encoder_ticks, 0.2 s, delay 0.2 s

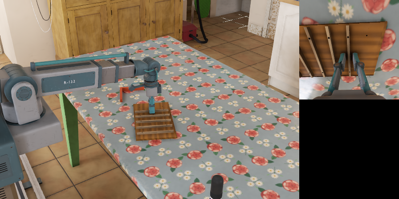R joints -2 82 62 64 0 -82 28, 632 21 25, 1 0 -100, 44 90 0, 21. Torso joints 605. Base. Camera -121 -1232 914, 44 75 -50, 86 -52 -2
2026,2981,62,64,2048,1117,2370,21,605,0,0,2048

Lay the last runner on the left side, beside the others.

2026,2991,61,63,2048,1108,2370,20,605,0,0,2048
